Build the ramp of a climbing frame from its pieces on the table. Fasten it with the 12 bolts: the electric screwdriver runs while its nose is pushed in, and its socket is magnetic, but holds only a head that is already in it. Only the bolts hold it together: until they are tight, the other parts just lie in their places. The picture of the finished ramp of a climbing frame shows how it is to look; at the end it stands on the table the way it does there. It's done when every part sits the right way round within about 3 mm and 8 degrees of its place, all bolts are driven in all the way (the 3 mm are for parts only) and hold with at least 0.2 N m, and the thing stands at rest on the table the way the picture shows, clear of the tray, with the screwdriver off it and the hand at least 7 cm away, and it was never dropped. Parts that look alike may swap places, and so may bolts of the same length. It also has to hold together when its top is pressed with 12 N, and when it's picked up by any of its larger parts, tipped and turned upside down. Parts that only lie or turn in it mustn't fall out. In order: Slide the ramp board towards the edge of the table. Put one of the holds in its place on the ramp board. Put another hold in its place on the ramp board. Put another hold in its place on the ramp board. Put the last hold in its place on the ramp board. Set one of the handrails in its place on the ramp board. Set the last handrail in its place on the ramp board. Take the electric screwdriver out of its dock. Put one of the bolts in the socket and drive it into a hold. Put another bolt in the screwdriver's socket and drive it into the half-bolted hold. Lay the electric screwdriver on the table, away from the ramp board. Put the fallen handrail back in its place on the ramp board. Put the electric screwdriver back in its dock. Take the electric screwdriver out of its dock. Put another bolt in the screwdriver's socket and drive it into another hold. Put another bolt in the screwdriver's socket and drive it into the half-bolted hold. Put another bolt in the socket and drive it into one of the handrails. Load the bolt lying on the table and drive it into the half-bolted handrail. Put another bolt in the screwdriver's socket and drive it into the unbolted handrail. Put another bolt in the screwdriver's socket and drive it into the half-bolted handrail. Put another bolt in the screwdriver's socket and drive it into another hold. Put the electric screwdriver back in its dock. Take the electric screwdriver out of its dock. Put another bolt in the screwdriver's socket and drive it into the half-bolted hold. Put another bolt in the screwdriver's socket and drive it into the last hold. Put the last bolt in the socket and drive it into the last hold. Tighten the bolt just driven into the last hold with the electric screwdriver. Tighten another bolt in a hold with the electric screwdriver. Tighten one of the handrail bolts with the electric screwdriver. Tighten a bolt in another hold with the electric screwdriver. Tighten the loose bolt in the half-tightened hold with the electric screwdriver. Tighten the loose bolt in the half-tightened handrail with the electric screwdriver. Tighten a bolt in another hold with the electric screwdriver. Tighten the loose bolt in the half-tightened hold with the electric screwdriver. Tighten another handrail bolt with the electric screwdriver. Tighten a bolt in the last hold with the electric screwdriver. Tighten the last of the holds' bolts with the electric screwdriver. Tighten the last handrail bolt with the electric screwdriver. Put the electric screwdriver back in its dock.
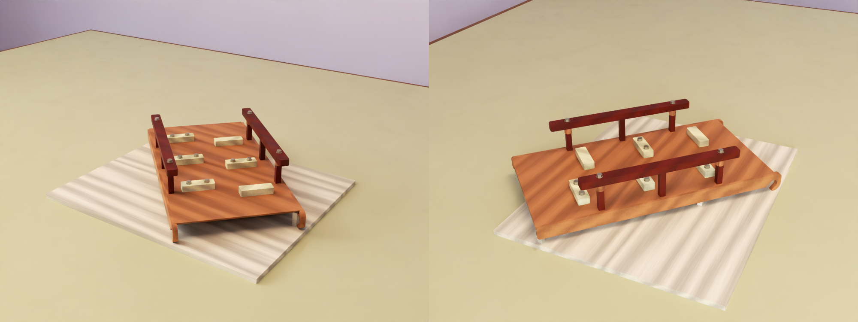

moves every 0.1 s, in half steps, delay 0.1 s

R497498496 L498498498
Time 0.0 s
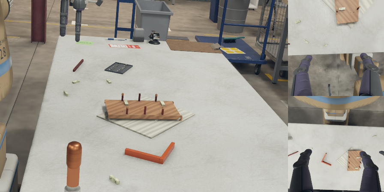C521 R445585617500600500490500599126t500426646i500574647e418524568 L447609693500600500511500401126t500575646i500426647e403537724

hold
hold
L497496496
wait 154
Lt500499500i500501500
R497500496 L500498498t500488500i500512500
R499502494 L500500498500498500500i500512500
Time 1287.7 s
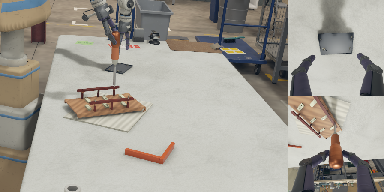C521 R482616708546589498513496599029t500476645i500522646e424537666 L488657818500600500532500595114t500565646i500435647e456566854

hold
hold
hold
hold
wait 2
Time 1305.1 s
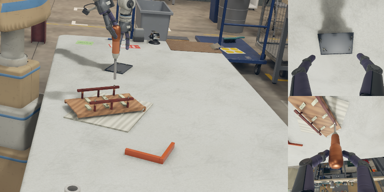C521 R482610708546589498513496599029t500476645i500522646e422534666 L488657818500600500532500595114t500565646i500435647e456566854

L495506495500490498500i500511500
L496510491498484498500t500496500i500511500
L496514489498482498500t500497500i500511499
L495516487498480498500t500496500i500511495
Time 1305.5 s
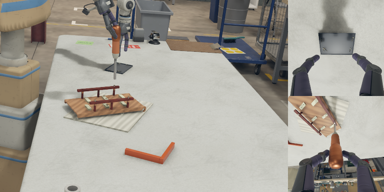C521 R482610708546589498513496599029t500476645i500522646e422534666 L488659817501600499526501597087t500552646i500449647e456567854

L495518487498478498500t500493500i500512489
L497516486498478498500t500492496i500513485
L497516486498480500500t500492494i500511489
L495516487498480498500t500492491i500510494
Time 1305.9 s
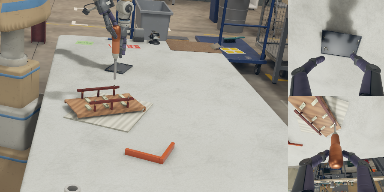C521 R482610708546589498513496599029t500476645i500522646e422534666 L488663815502600498511502599063t500545646i500465637e456570853

L495516487498478498500t500489488i500509498
L494516489498478498500t500489490i500513500
L495516487496480499500i500512500
L495516487496480499500t500495498i500505500
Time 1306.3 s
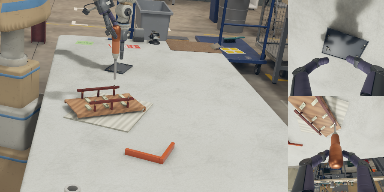C521 R482610708546589498513496599029t500476645i500522646e422534666 L488667812502600496496504600037t500532632i500478631e456573852

L498514488498478500500t500496499i500504499
L498514488498478500500t500495500
L497514486496480499500t500492500
L495516487496480499500
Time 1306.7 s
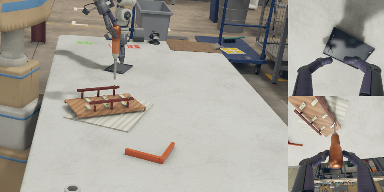C521 R482610708546589498513496599029t500476645i500522646e423534666 L487671810503600495481506598024t500526630i500485630e456576851

L496516489498478500500t500495500i500501500
L496516489498478500500t500496499
L496516489498480498500t500496500
L496516489496480499500t500501500
